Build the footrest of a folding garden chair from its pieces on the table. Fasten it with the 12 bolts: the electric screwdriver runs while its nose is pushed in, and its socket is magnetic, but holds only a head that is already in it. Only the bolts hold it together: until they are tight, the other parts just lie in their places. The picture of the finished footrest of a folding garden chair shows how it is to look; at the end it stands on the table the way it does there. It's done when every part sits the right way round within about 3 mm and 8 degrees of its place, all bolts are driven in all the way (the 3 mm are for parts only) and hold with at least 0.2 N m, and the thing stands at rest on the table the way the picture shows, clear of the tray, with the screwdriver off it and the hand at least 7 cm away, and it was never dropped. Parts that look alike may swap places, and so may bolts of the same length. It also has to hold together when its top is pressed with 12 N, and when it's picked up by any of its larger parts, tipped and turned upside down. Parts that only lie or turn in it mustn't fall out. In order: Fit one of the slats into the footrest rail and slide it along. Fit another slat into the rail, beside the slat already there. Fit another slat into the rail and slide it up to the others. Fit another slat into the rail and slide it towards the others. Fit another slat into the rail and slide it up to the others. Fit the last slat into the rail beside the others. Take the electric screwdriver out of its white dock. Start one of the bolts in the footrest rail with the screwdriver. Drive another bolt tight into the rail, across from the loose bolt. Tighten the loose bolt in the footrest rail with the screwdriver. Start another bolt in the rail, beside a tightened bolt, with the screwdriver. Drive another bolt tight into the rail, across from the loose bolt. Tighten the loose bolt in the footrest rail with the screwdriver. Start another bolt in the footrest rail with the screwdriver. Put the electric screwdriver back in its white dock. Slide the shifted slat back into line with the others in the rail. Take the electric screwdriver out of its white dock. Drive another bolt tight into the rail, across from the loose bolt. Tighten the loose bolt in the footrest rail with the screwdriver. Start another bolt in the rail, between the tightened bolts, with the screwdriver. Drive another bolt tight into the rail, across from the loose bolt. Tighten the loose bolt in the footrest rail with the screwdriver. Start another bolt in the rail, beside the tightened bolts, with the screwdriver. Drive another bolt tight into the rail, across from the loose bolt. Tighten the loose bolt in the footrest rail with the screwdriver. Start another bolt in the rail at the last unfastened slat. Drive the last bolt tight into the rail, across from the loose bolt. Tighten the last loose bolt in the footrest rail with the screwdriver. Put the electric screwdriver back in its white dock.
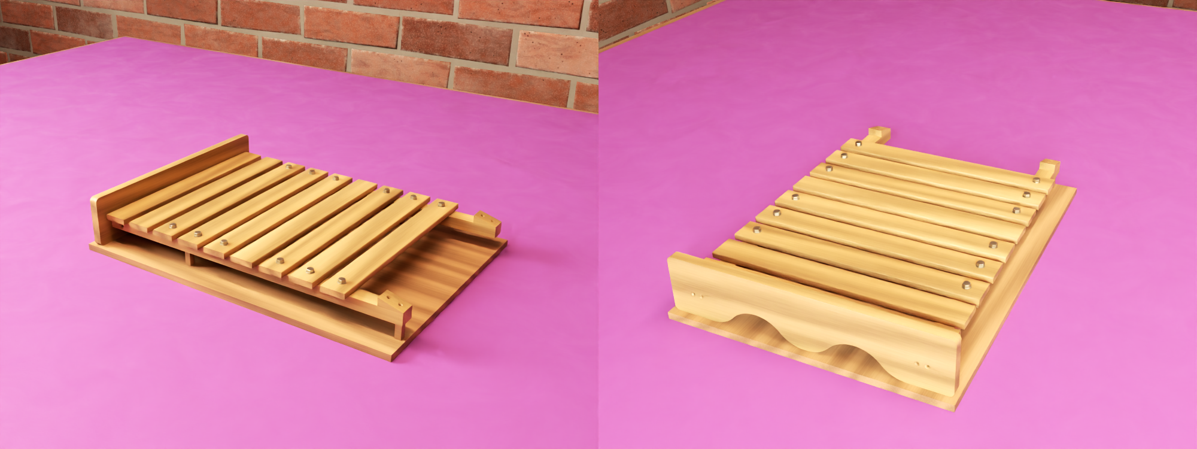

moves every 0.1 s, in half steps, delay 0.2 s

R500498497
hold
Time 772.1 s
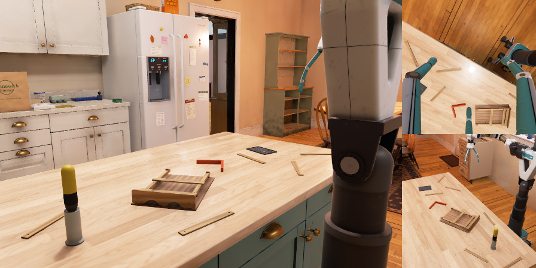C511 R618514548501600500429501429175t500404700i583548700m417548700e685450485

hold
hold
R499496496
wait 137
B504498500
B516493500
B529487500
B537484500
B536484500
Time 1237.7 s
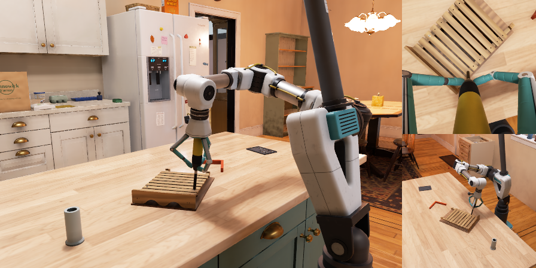C511 R493582504493598516600507500021t500483666i514509665m485508665e555503559

R491496511482500489500
R492496509482500489500
R492496509484500490500
hold
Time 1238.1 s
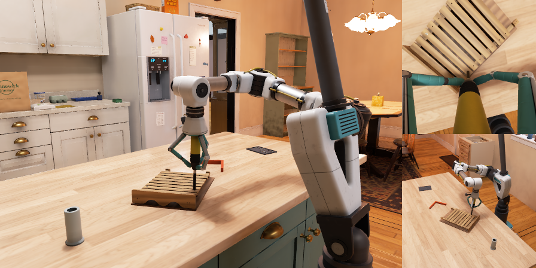C511 R492582505499600507600501499021t500483666i515508666m486508665e556506562

R498498501
R500498497
hold
hold
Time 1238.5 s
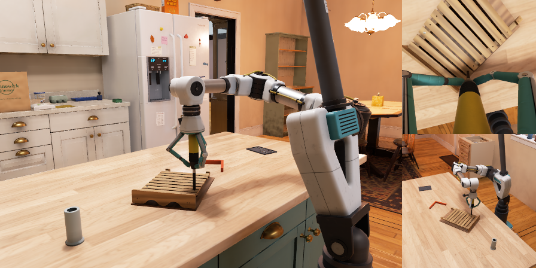C511 R492582506502600501600498499021t500483666i515508665m486508665e557510563

hold
hold
Re495536507
hold
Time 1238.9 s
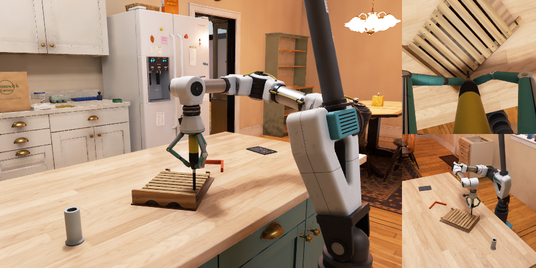C511 R492582506502600501600498499021t500483666i515508665m486508665e557510563

R500502497
R500504497
R500504497500502500500
hold
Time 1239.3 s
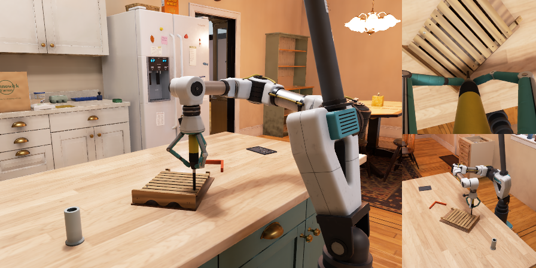C511 R492582506502600501600498499021t500483666i515508665m486508665e556514564

R500504497500502500500
hold
hold
R500504497500502500500
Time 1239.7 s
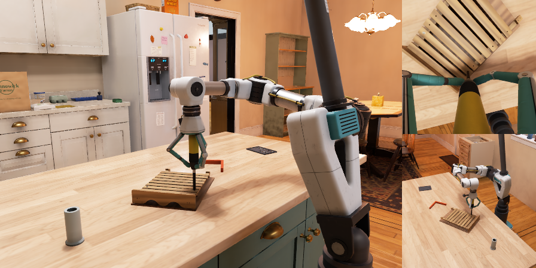C511 R492582506502600501600498498021t500483666i515508665m486508665e556514564

hold
Rm524483480
hold
hold
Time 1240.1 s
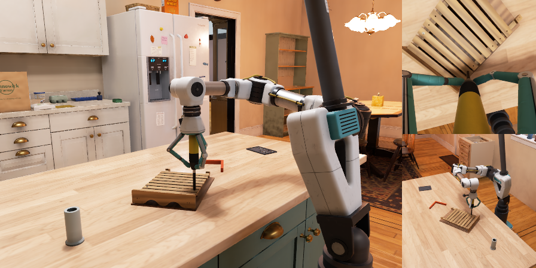C511 R492582506502600501600498498021t500483666i515508665m486508665e556514564

R500504497500502500500
hold
hold
hold
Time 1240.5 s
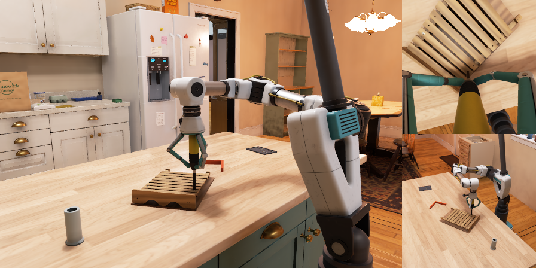C511 R492582506502600501600498497021t500483666i515508665m486508665e556514564

R500504497
R500504497500502500500
hold
hold
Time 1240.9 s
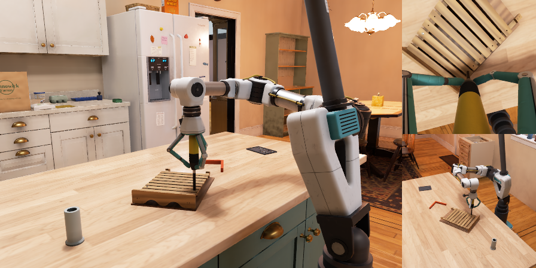C511 R492582506502600501600498497021t500483666i515508665m486508665e556514564

hold
R500504497
R500504497500502500500
hold
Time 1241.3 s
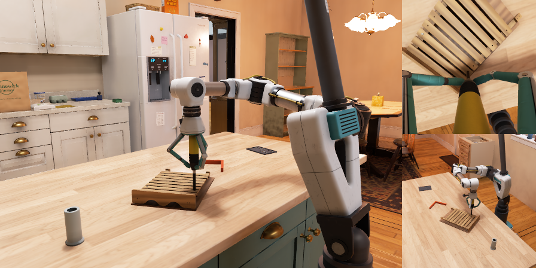C511 R492583506502600501600498496021t500483666i515508665m486508665e556514564

hold
hold
R499504498500502500500
Rt500520487
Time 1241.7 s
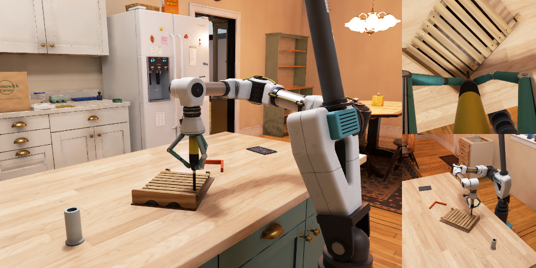C511 R492583506502600501600498495021t500483666i515508665m486508665e556514564

hold
R500504497
hold
R500504497500502500500
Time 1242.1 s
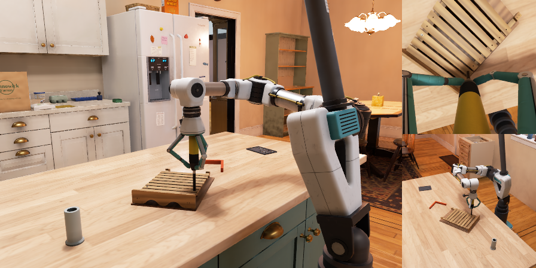C511 R492583506502600501600498494020t500483666i515508665m486508665e556514564

hold
hold
R499496498500500500500i473492483
hold
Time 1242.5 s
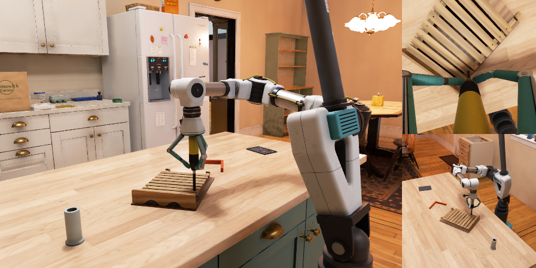C511 R492583506502600501600498494021t500483666i517505666m488510665e556514564

hold
R500500497
Ri473490482m523482479
hold
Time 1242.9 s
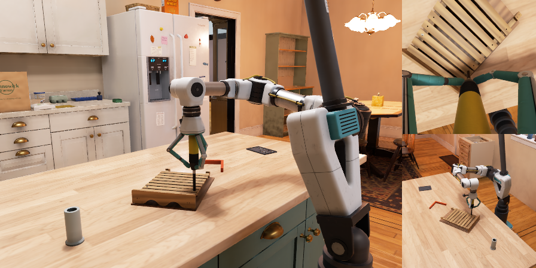C511 R492582506502600501600498494021t500483666i516507666m487509665e556514564

hold
R500498497
hold
Ri473491482
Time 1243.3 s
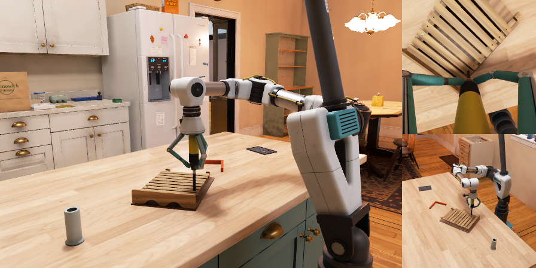C511 R492582506502600501600498494021t500483666i516507666m486508665e556514564

hold
hold
hold
hold
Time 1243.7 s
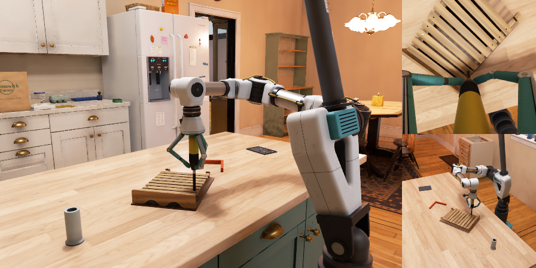C511 R492582506502600501600498494021t500483666i516507666m486508665e556514564

hold
Rm523482480
hold
hold
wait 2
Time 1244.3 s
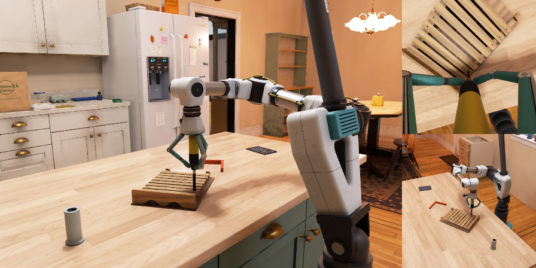C511 R492582506502600501600498494021t500483666i516508666m486508665e556514564

hold
R500500497i473491482
R500502497
R500504497500502500500m523482480
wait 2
R500504497t500519488
hold
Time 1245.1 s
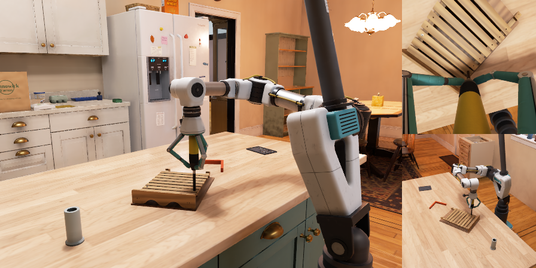C511 R492583506502600501600499494021t500483666i515508666m486508665e556514564

R500504497500502500500
R500504497
hold
hold
R500496497500500500500
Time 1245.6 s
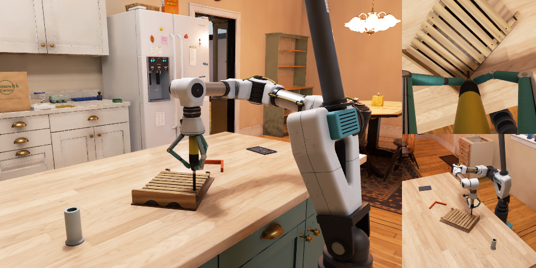C511 R492583506501600501600499493021t500483666i516507666m487509665e556514564

Ri472491482
hold
hold
Rm523483480
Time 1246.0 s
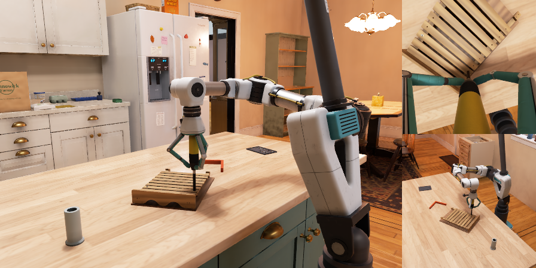C511 R492582506501600501600499493021t500483666i515508666m485507665e556514564

hold
hold
R500498497
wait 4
Ri473490481
hold
